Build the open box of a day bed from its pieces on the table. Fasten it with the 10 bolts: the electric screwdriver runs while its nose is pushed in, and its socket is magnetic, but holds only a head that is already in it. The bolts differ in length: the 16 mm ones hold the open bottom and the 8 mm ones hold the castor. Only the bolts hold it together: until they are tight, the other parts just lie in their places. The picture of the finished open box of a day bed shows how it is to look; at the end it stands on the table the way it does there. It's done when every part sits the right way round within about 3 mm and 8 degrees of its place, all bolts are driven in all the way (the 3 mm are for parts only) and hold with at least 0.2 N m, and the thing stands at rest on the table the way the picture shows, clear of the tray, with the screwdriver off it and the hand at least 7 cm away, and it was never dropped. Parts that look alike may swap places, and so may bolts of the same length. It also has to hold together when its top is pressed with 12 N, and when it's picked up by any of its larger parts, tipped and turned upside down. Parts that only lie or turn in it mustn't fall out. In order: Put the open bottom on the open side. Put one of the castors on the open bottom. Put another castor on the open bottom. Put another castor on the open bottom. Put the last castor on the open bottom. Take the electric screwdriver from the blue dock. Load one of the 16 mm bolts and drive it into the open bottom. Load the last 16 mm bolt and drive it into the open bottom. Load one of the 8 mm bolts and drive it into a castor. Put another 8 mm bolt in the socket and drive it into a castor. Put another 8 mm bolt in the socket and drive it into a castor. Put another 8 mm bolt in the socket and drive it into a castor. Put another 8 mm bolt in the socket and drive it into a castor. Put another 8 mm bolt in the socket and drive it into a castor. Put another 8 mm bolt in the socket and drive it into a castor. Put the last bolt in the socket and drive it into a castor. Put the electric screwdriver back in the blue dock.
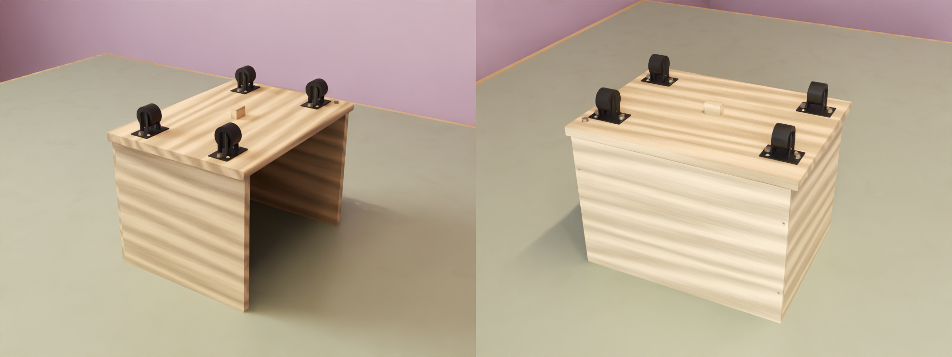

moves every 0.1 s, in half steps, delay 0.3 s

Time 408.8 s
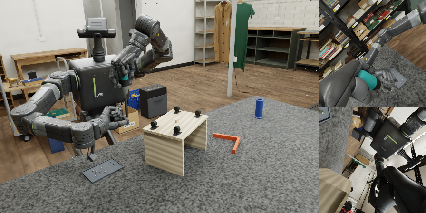C521 R465597472590511542458497591000t518539606i519551608m507545563r490543557l478541552e368591468 L470568471498600500588502548029t516477624i524433625m506433625r490457556l478458551e501545549

L501502504i498515495
L501494504
L501494504
hold
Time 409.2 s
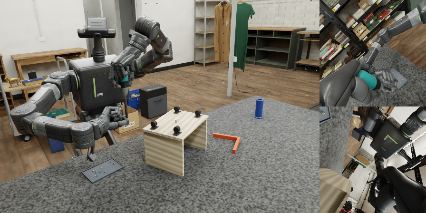C521 R465597472590511542459496591000t518539606i519551608m507545563r490543556l478542551e368591468 L470569471498600500588502548029t516477624i524433625m506433625r490457556l478458551e501545549

hold
hold
hold
hold
